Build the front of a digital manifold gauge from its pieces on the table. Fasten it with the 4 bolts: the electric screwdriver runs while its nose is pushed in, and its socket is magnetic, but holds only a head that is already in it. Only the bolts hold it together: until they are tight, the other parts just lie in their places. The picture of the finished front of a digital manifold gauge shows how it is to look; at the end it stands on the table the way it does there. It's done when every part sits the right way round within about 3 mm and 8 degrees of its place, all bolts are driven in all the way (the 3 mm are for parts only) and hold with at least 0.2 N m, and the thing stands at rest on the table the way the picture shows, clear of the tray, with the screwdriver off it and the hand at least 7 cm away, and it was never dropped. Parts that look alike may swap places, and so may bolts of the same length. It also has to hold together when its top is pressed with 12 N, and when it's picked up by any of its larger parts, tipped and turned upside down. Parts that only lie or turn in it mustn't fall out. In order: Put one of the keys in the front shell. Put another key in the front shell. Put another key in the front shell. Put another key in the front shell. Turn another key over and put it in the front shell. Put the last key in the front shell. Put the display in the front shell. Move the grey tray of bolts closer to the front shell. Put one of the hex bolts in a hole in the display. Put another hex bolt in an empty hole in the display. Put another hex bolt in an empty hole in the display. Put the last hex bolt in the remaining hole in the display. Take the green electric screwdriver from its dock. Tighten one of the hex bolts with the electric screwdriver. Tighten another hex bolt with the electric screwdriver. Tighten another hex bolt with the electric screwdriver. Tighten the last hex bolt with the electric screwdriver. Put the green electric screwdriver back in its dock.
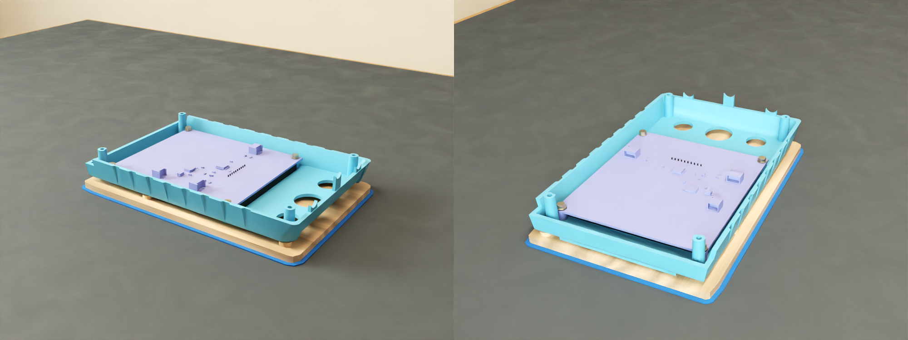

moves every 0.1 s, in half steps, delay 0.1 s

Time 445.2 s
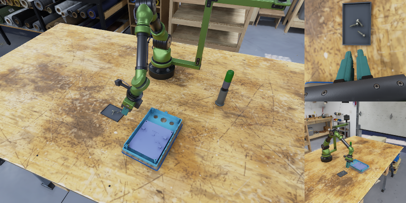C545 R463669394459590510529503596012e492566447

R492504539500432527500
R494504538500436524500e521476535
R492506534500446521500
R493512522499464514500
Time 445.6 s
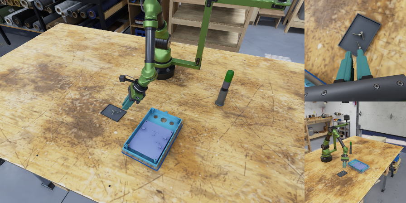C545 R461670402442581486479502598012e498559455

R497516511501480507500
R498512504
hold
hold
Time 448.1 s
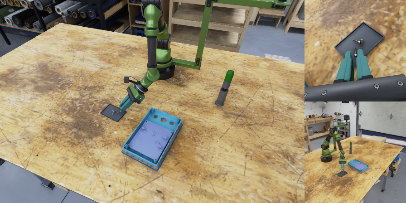C545 R456675404430565470461500592012e498564447

R485516492
R490512498498500504500
R494506500
R499502499
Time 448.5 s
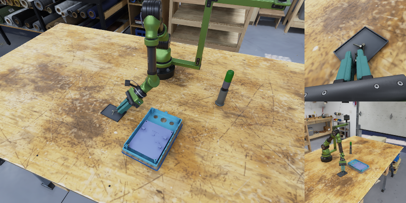C545 R453678402425557467460500592012e498570439

hold
R501502501501500499497
hold
R500502500500500500497
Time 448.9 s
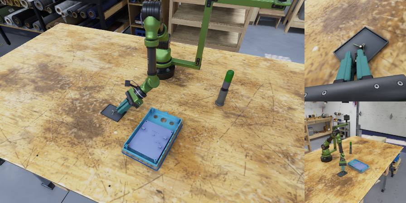C545 R453678402425557467460500592012e498569440

hold
R500502500500500500497
R500502500501500499497
hold
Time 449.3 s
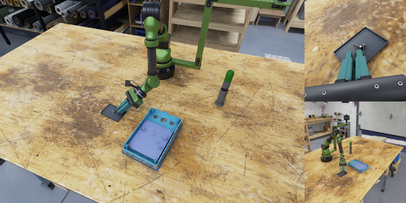C545 R453678402424556467460500592009e498570439

hold
hold
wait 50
R501494501
R501480501
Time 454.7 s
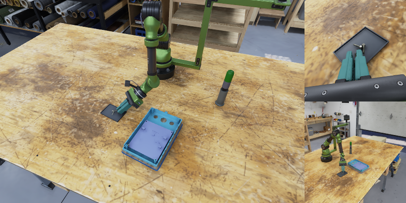C545 R453678402425557467460500592008e498570439

R506460495499506496500
R511444485502512490500
R520446469503524482500e503466548
R533460452504536472500
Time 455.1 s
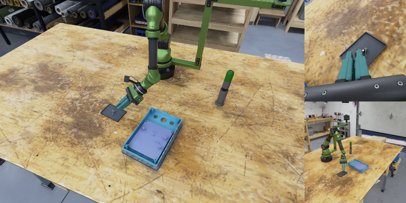C545 R455669400425561473466501594008e500564446

R543474443505544466500
R549484438504546462500
R548492436501548456500
R546496435498550456500
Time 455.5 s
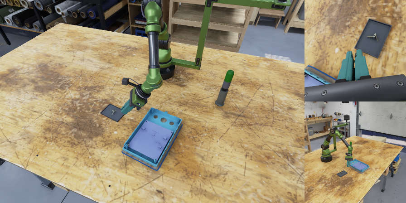C545 R464663388439579497498503600008e498564447

R545496436493550458500
R545498436490550461500
R543498437485550462500
R545496436481550463500
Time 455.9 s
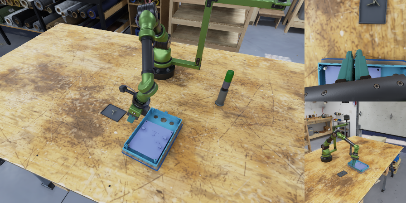C545 R473663374467594510536503593008e493572439

R544496435478552466500
R544498435475550466500
R544500435471550470500
R544500435469550474500
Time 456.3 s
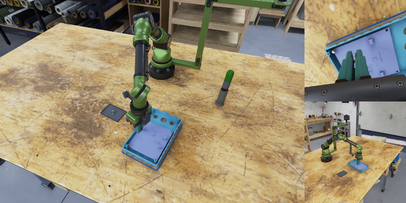C545 R484662359496600498572504569008e488579433

R544502435466550477500
R545506433464550478500
R545508436463550482500
R546508438463550485500
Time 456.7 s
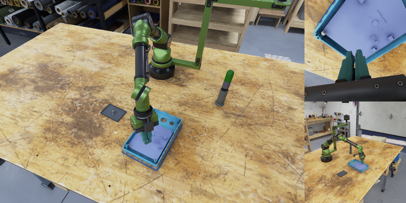C545 R492663346506597476591504542008e488580433

R537514448468542488500
R526524466476528492500
R512532484486514496500
R506528495
